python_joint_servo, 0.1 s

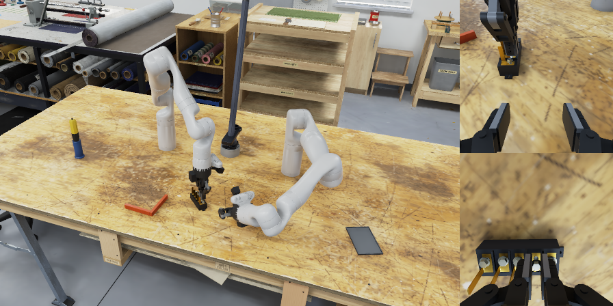R joints 26 48 -27 88 26 50 73, 448 23 63, 0 1 -100, 70 71 1, 8. L joints -24 90 -75 55 23 96 108, 522 164 79, -60 -62 -50, -72 70 0, 54. Camera 1671 512 1078, -81 -25 -53, -31 95 3
right.servo_j([0.459, 0.836, -0.474, 1.540, 0.458, 0.872, 1.267])
right.gripper.move(0.008)
left.servo_j([-0.417, 1.568, -1.309, 0.953, 0.409, 1.678, 1.880])
left.gripper.move(0.054)

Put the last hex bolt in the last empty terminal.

right.gripper.move(0.007)
